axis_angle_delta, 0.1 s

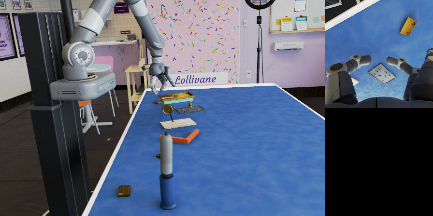R 306 410 103, 0 3 -100, 25 97 3, 38, tips 0 -32 158, 30 124 157, 0 30 160, -30 125 156. Base. Camera 780 -1210 504, -26 92 -28, 96 26 -6

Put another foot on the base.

position: -1.8 4.6 -1.8; rotation: -0.06 -0.05 -1.00 6.5; gripper: 3.9; thumb: 0.0 -0.1 0.0; index: 0.0 0.0 0.0; middle: 0.0 0.0 0.0; ring: 0.0 0.0 0.0
